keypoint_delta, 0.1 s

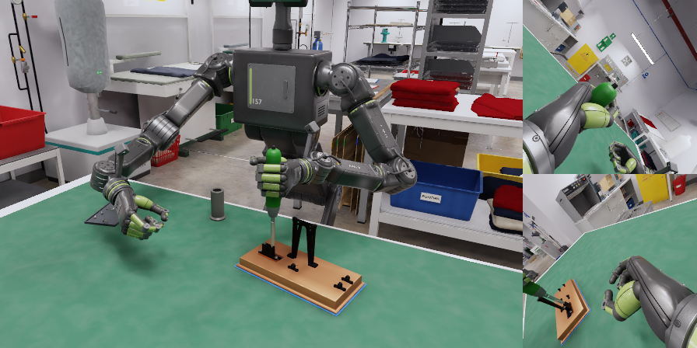R -209 444 836, 92 38 -8, -11 7 -99, 5, tips 17 33 107, 18 61 108, 7 43 74, -10 40 66, -21 39 60. L -32 308 833, -98 -7 -16, -17 13 98, 0, tips 35 -63 103, 20 -36 71, 5 -35 70, -9 -30 65, -22 -29 64. Base. Camera 562, 0 36 93, 100 -1 0

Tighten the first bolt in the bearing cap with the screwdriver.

R500500500501500505500500496t500500500i500500500r500500500l500500500 L499501500500501501500501501t499497498i501492485m501490485r498486489l499490483 B500500500
